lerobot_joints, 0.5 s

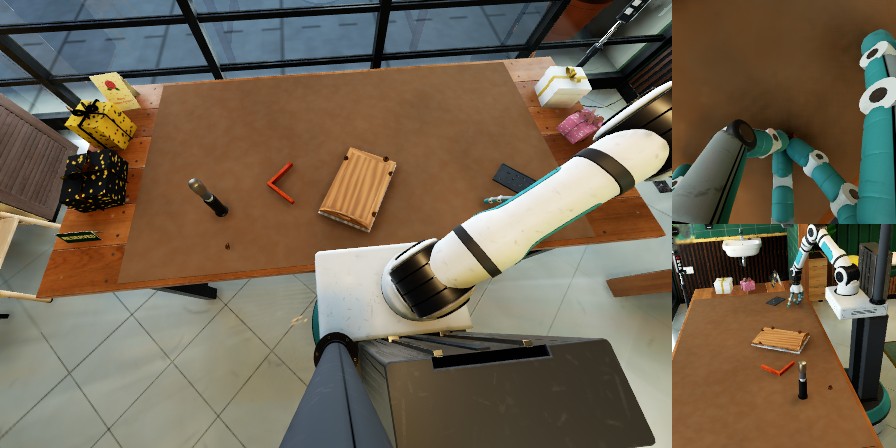R joints 65 48 99 0 33 147, 294 -487 17, 0 1 -100, -85 53 0, 1, tips 0 -7 143, 95 -31 143, 7 6 144, -6 7 144, -94 -31 143. Torso joints 675. Base. Camera -2 178 837, 38 -4 -92, -10 -100 0
{"j1.pos": 64.6, "j2.pos": 48.2, "j3.pos": 99.1, "j4.pos": 0.5, "j5.pos": 32.7, "j6.pos": 147.3, "grip.pos": 1, "thumb_x.pos": 0.0, "thumb_y.pos": -7.3, "thumb_z.pos": 143.0, "index_x.pos": 95.3, "index_y.pos": -30.9, "index_z.pos": 142.7, "middle_x.pos": 6.6, "middle_y.pos": 6.3, "middle_z.pos": 144.0, "ring_x.pos": -6.3, "ring_y.pos": 6.5, "ring_z.pos": 143.9, "little_x.pos": -93.6, "little_y.pos": -30.7, "little_z.pos": 143.0, "t1.pos": 675.0, "forward.pos": 0.0, "left.pos": 0.0, "turn_left.pos": 0.0}

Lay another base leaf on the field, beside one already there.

{"j1.pos": 64.5, "j2.pos": 47.4, "j3.pos": 99.4, "j4.pos": 0.5, "j5.pos": 33.2, "j6.pos": 147.3, "grip.pos": 0, "thumb_x.pos": 0.0, "thumb_y.pos": -6.1, "thumb_z.pos": 142.2, "index_x.pos": 99.5, "index_y.pos": -32.4, "index_z.pos": 140.3, "middle_x.pos": 4.1, "middle_y.pos": 5.3, "middle_z.pos": 142.7, "ring_x.pos": -3.4, "ring_y.pos": 5.4, "ring_z.pos": 142.6, "little_x.pos": -88.7, "little_y.pos": -29.4, "little_z.pos": 145.5, "t1.pos": 675.0, "forward.pos": 0.1, "left.pos": 0.0, "turn_left.pos": 0.0}
